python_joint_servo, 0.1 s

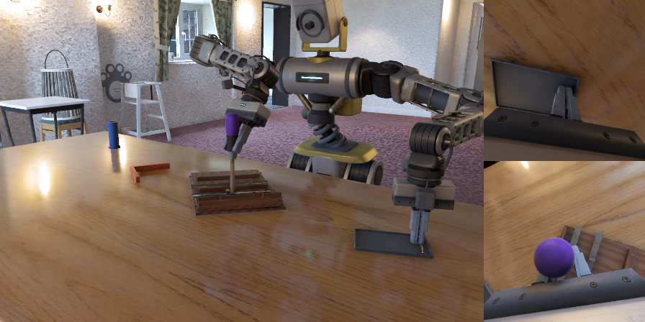R joints 107 9 -106 92 74 -79 97, 519 0 916, 53 -10 -84, -19 -98 -1, 29. L joints 61 65 -64 79 78 -86 34, 464 447 775, 1 0 -100, -39 92 0, 2. Torso joints 314. Base. Camera 1312 636 1151, -77 -59 -26, -61 79 0
right.servo_j([1.875, 0.164, -1.847, 1.610, 1.293, -1.375, 1.692])
right.gripper.move(0.029)
left.servo_j([1.059, 1.136, -1.124, 1.378, 1.369, -1.507, 0.600])
left.gripper.move(0.002)
torso.move(0.314)
base.move(0.000, 0.000, 0.000)

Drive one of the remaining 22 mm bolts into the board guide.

right.servo_j([1.868, 0.164, -1.850, 1.606, 1.297, -1.373, 1.687])
right.gripper.move(0.000)
left.servo_j([1.071, 1.138, -1.114, 1.381, 1.383, -1.528, 0.608])
left.gripper.move(0.000)
